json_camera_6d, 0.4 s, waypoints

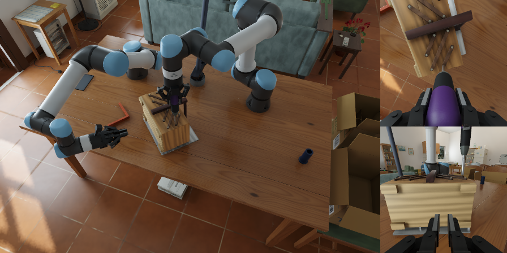R -331 32 1223, 90 -27 34, 42 73 -54, 12. L -68 -116 1088, -1 60 80, 98 -14 11, 35. Camera 1169, 0 -60 -80
{"right": {"position": [-0.331, 0.032, 1.223], "rotation": [0.099, -0.633, -0.768, 0.421, 0.726, -0.544], "gripper": 0.012}, "left": {"position": [-0.068, -0.116, 1.088], "rotation": [-0.179, -0.787, 0.590, 0.984, -0.138, 0.114], "gripper": 0.035}}

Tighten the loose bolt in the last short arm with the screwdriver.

{"right": {"position": [-0.332, 0.032, 1.223], "rotation": [0.098, -0.633, -0.768, 0.422, 0.725, -0.544], "gripper": 0.012}, "left": {"position": [-0.068, -0.111, 1.094], "rotation": [-0.170, -0.790, 0.589, 0.985, -0.134, 0.105], "gripper": 0.026}}
